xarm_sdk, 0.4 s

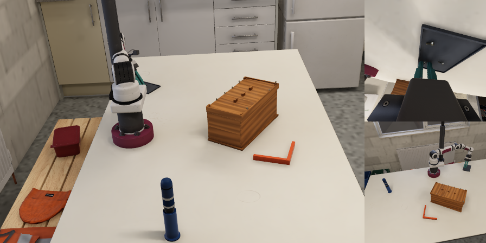R -16 445 20, 52 -39 -76, 48 87 -12, 10. Camera 363 -1603 975, -8 87 -49, 100 5 -8
arm.set_servo_cartesian([-16.3, 445.4, 19.5, -171.1, 39.8, 156.6])
arm.set_gripper_position(109)

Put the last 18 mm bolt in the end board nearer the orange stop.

arm.set_servo_cartesian([-16.4, 444.3, 22.5, -171.1, 39.7, 156.6])
arm.set_gripper_position(3)
